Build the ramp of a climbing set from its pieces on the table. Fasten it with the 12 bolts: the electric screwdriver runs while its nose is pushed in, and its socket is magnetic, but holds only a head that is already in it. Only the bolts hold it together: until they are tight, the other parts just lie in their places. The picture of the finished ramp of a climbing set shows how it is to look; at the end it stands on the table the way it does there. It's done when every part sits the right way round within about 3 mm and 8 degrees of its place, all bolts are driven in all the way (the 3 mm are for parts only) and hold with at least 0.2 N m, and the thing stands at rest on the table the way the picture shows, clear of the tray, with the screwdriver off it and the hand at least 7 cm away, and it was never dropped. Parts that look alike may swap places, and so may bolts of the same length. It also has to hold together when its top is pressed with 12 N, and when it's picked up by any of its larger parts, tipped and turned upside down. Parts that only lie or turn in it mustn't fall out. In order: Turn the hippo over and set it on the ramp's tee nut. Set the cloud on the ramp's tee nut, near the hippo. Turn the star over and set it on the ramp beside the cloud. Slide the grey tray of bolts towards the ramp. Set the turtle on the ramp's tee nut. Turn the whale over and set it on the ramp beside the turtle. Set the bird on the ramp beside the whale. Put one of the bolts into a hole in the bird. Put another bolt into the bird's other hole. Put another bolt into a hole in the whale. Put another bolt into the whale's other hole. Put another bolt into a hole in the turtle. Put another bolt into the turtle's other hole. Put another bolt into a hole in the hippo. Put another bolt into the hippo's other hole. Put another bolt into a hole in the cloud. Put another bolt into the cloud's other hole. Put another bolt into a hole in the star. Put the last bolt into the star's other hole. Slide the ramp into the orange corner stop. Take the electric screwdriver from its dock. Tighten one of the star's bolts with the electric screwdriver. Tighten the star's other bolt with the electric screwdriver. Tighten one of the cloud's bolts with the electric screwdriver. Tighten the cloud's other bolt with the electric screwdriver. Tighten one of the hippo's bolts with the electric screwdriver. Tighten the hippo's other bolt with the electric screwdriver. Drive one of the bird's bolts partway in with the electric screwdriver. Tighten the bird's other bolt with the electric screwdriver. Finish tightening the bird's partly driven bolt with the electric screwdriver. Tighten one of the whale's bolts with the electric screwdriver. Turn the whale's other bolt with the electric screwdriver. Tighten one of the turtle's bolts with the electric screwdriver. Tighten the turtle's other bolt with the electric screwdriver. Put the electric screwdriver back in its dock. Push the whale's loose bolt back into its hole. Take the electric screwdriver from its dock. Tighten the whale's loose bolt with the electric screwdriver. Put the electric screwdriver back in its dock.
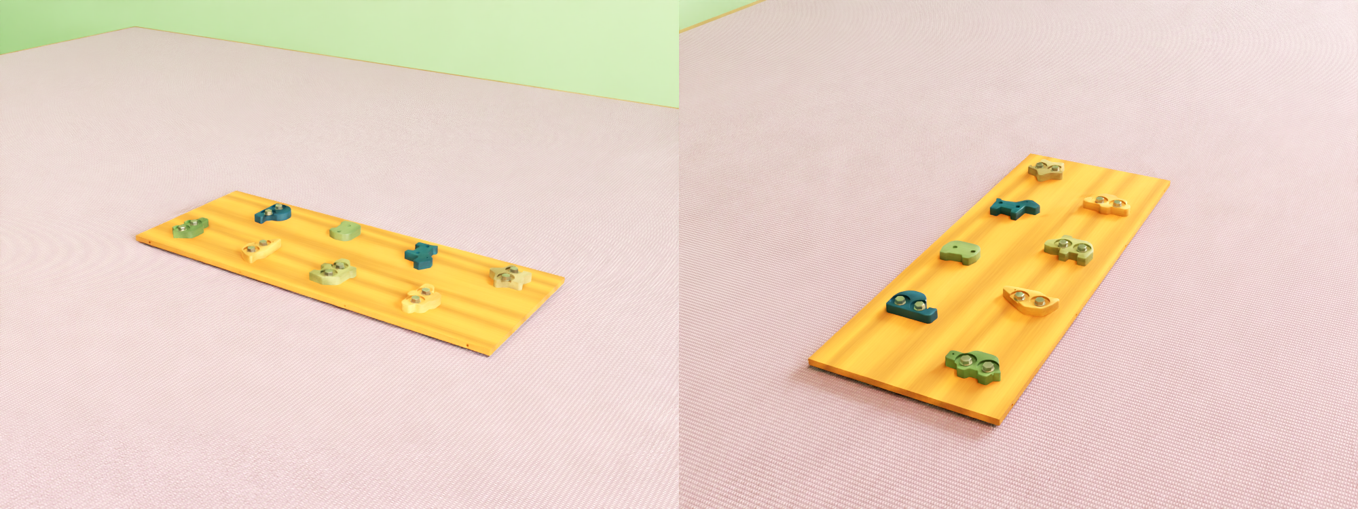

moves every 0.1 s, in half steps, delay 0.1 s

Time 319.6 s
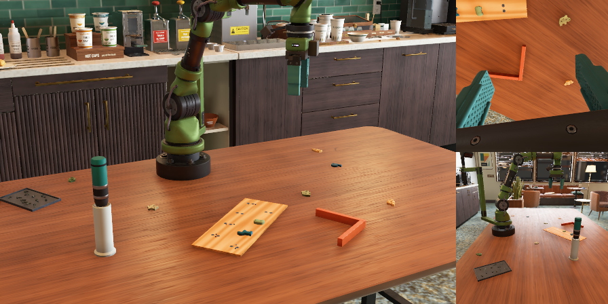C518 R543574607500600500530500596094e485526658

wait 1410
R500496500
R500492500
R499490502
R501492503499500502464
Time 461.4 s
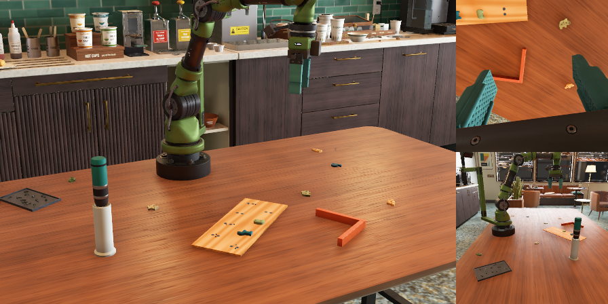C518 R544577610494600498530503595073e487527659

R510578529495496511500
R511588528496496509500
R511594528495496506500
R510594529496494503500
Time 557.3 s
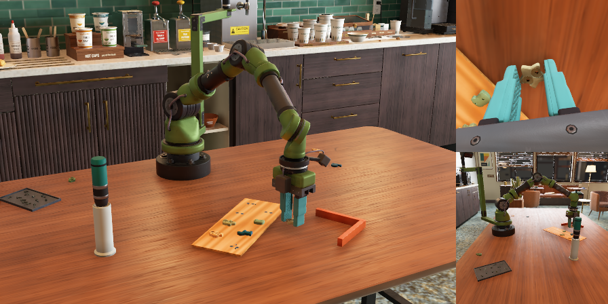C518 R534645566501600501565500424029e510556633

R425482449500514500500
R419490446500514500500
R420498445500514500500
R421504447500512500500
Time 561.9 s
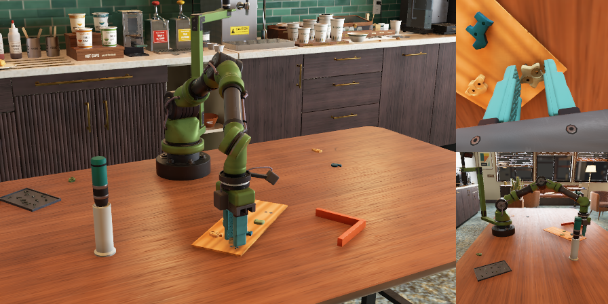C518 R503648545501600500550500413029e497562618

R500508500
R500506500
R498506499
R498506499
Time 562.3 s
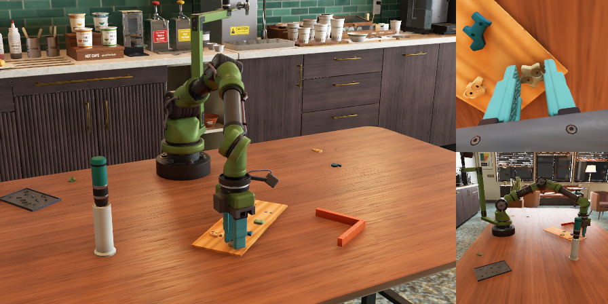C518 R503650545501600500550500413029e497563617

R500506500
R500504500
R500504500
hold
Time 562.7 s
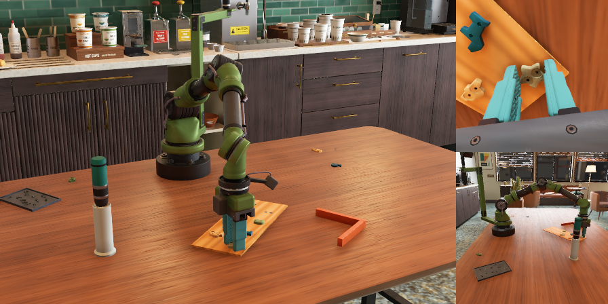C518 R503651545501600500550500413029e497564617

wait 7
R500498500
hold
R501498498500500500515
R501500498501500498512
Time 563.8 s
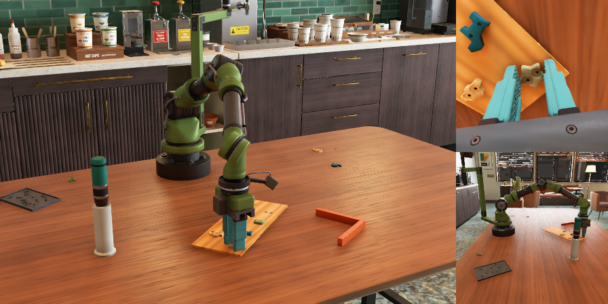C518 R503651545501600500550500413029e497564617

hold
hold
hold
hold
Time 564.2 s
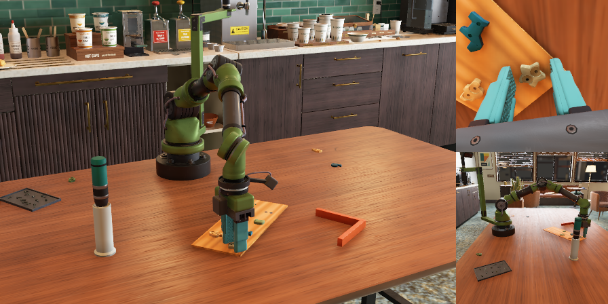C518 R503651545501600500550500413041e497564617

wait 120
R500498500
R499492502
R498482504
R498472508500498500496
R491458518
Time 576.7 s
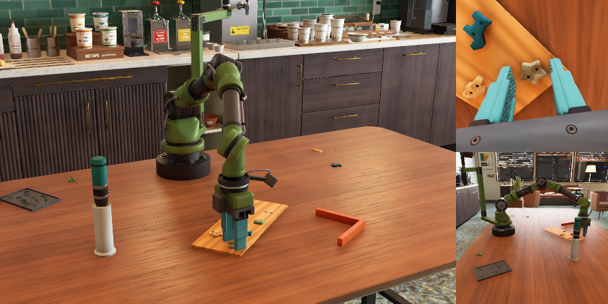C518 R503648545501600500550499413041e497561618

R483446530502498501500
R479438543501496503500
R475432555499494502496
R471432562500494500500
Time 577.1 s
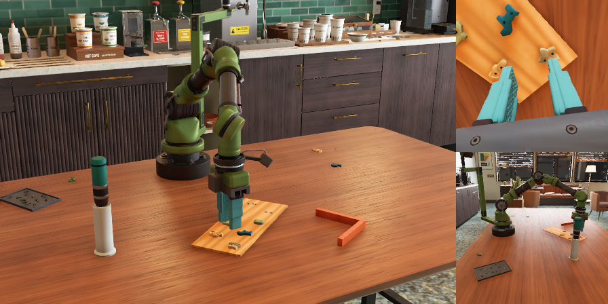C518 R499636553501600500552500415034e495548628

R471436568503494499496
R468438573502494501500
R466438577502496501496
R467440580502496501500
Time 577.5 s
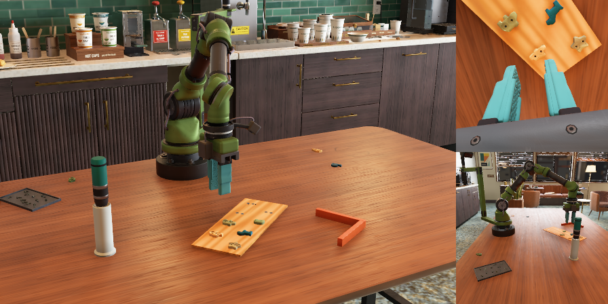C518 R493621568501600500556499417026e488533643

R464440581502494501496
R462444581502494501500
R458448580502494501500
R454454580502494501500
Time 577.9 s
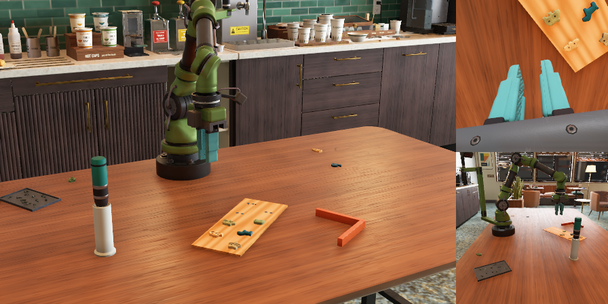C518 R485609586501600500560499420022e475523661

R449458580502494501500
R442462581502494501500
R436464580502494501503
R429468576501494503500
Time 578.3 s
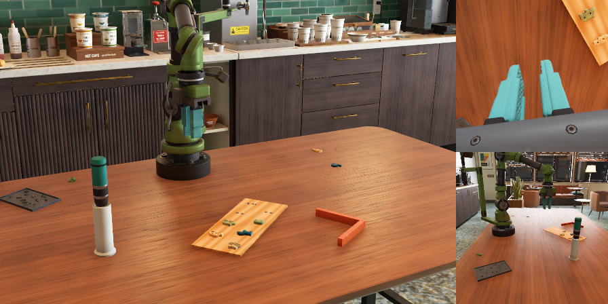C518 R475601601501600500563499422022e460521675

R422472571501494503500
R418480566502494501500
R411488558502494501496
R404496548502494501500
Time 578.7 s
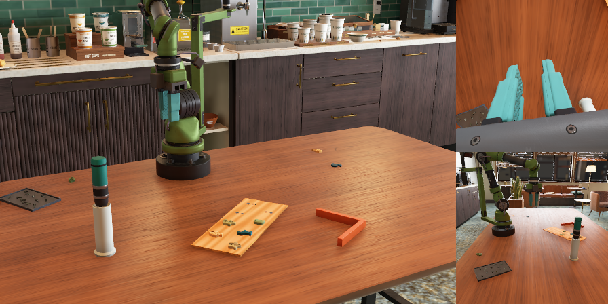C518 R456594619501600499567499426025e439527697

R401502538502494501500
R399512528501492503500
R398520521501492503500
R396526515502494501500
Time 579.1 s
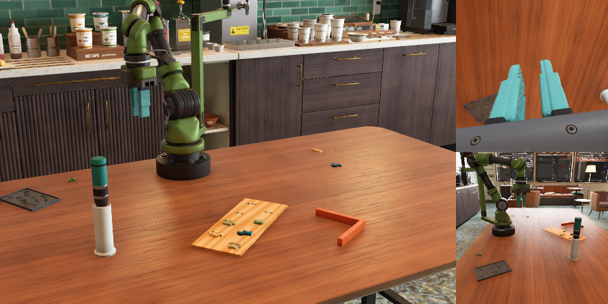C518 R438595626501600500571499429021e436530704

R394532510501496503500
R396534506501494503500e486500484
R400534504499494502503
R402536500499494502500
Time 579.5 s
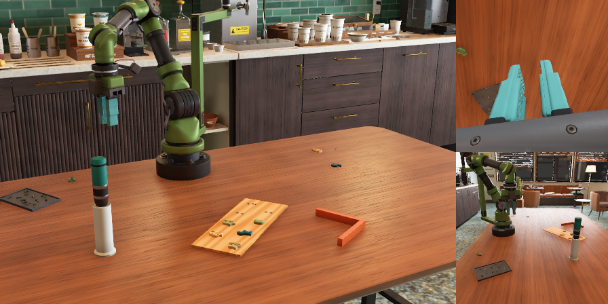C518 R415602629501600500574500433021e434531703

R401540497501494503500e458512472
R402542496501496503500
R406544496499496502503
R406544496499494502496
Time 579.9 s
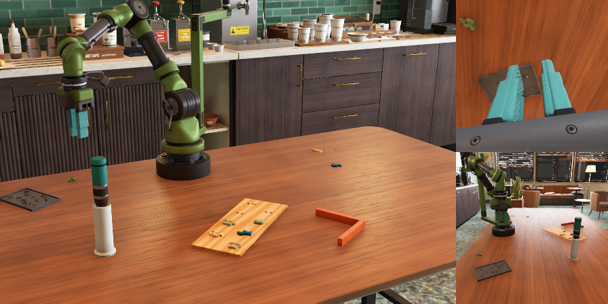C518 R392612628501600501577500436024e421535696

R405548497499494502500
R406552500498496504500
R409554499498496504506
R411554496501494503500
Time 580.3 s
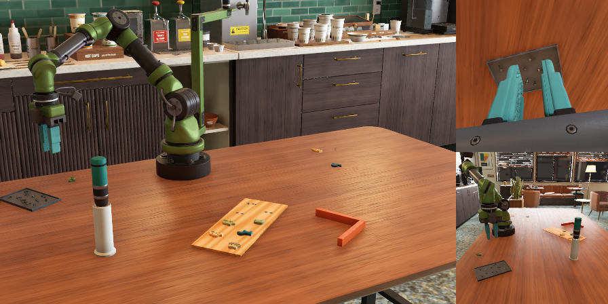C518 R375622628501600500579499439023e411542693

R412558497501494503500
R419558497499496502500
R428556497499496502500
R442550500
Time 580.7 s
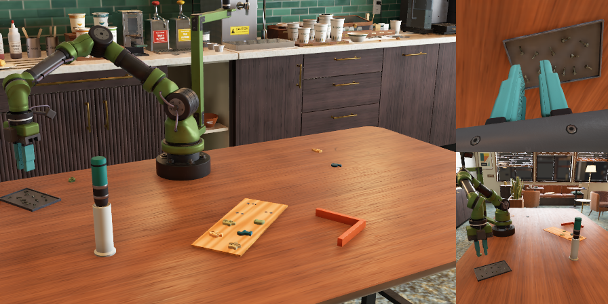C518 R356635628501600500582500443020e400554688

R459540502499498502500
R474526503
R488514501
R495506502
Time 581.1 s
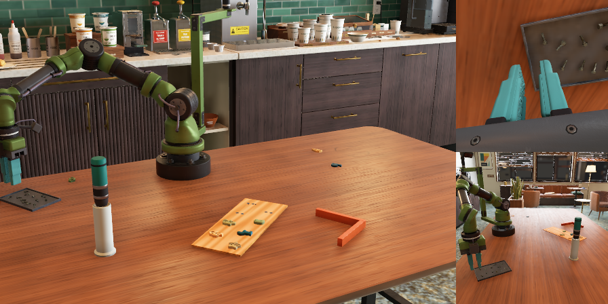C518 R347644628501600500583500444020e394563685

hold
hold
hold
hold
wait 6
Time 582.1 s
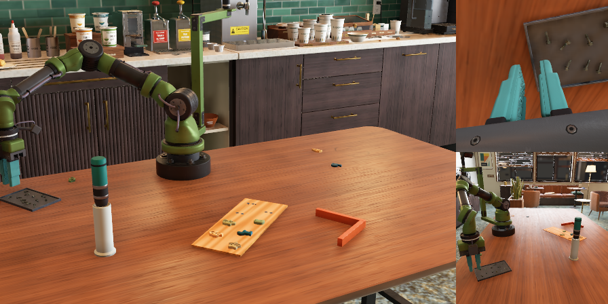C518 R347645628500600500583500444020e394563685

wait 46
R500502500500500500489
R500506500
R500512500
R503516499
R503516499
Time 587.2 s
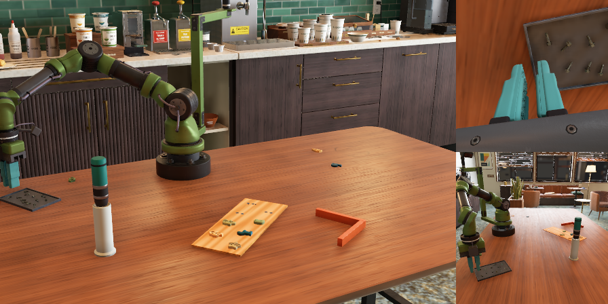C518 R347646628500600500583500444008e394563685

R500514500
R500514500
R500512500
R500510500
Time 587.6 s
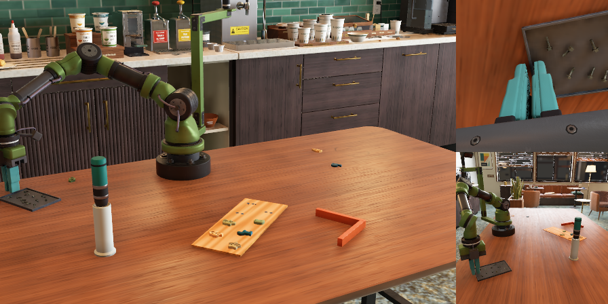C518 R347650628500600500583500444008e393565685

R500508500
R500508500
R500506500
R500504500
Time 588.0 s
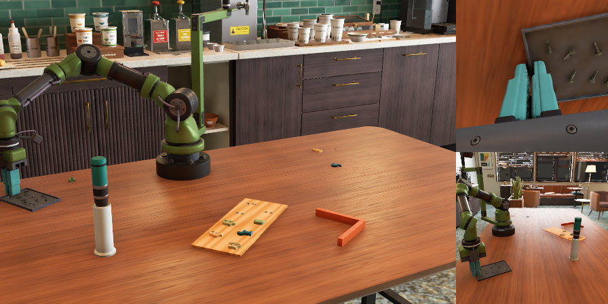C518 R347652628500600500583500444008e393566685

hold
R500500500500500500492
hold
hold
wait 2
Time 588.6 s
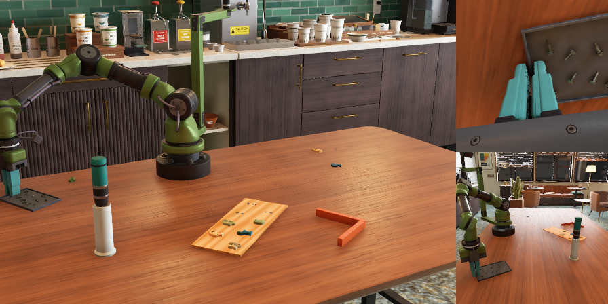C518 R347652628500600500583500444002e393566685

hold
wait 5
Re505488489
hold
hold
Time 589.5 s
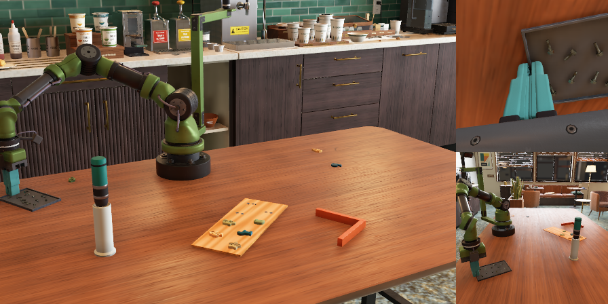C518 R347652628500600500583500444003e393565684

hold
R501500498
R504502497500498500500
R506502496
R513502496500496500500
R521502493
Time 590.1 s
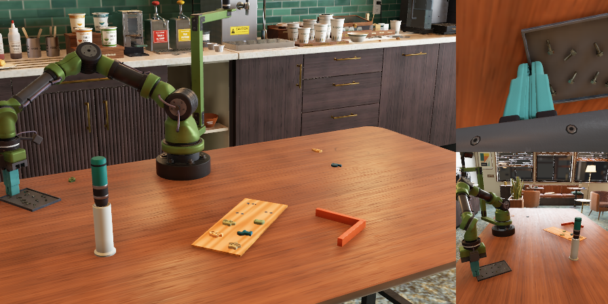C518 R347652628499600500583501444003e394564684

R529502490499494497500
R536502487499492497500
R544502484499492497500
R551502483500490496500
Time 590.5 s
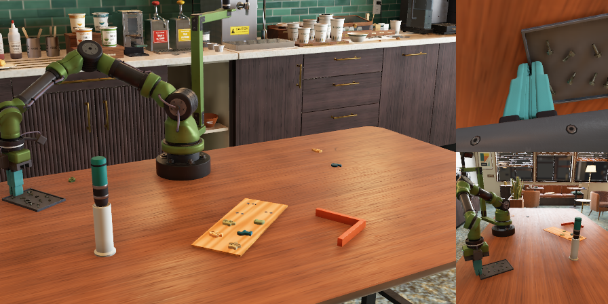C518 R351652627498600501585502447003e395562684

R554502482500490496500
R558502482499490497500
R563502480499488497500
R563502480500488496500
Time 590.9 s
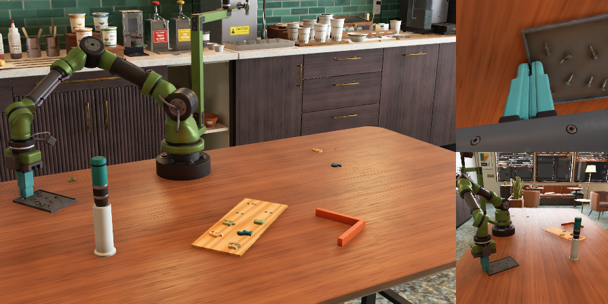C518 R359652624498600500587502451003e396560685

R567502478501488494500
R566502479500488496500
R566502479500488496500
R565502481500488496500
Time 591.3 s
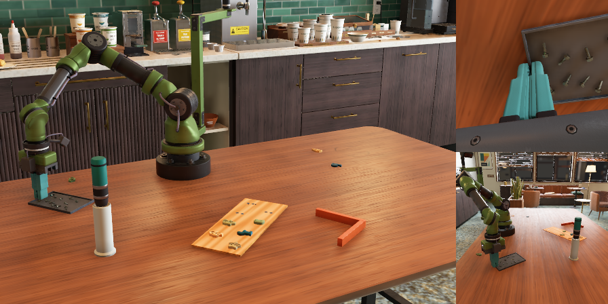C518 R372652620498600500591502458003e398556683

R568502480499488497500
R566502479499490497500
R568496480500488496500
R568496480500488496500
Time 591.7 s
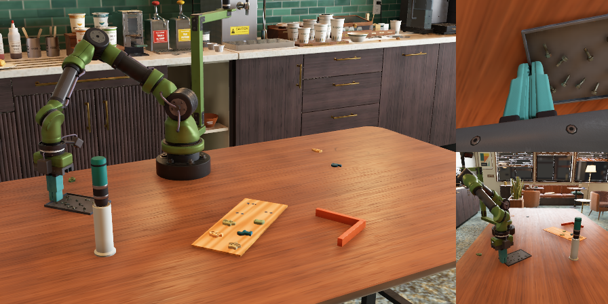C518 R384652616498600500593502464002e400553681

R563498482500488496500
R558498482499488497500
R558498482499490497500
R561498481501490498500
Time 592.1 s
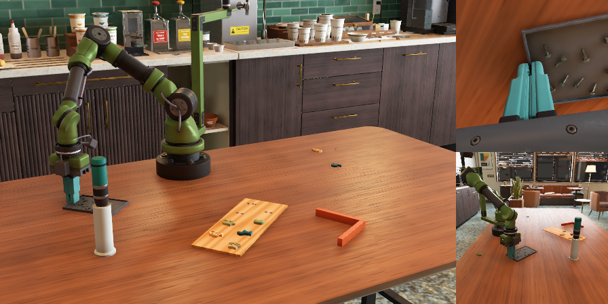C518 R394652613499600500595501470002e401551678

R560498483499490497500
R558498482499490497500
R560498483501490498500
R560498483501490498500
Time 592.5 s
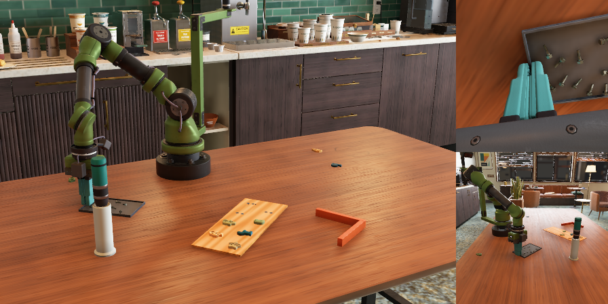C518 R406652609499600500597501476003e403550674

R563498482499488497500
R558498482499490497500
R557498484499492497500
R558498482499490497500
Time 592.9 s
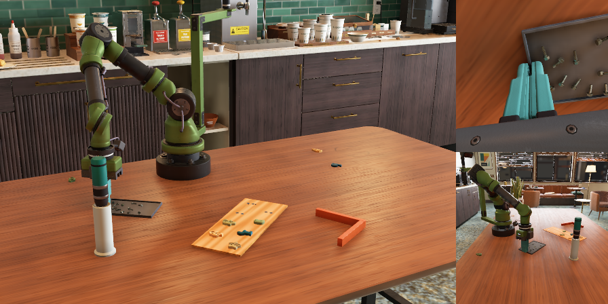C518 R419652605499600501599501484003e404549666

R557498484500490500500
R557498484501490498500
R557498484500490496500
R553498484499492497500
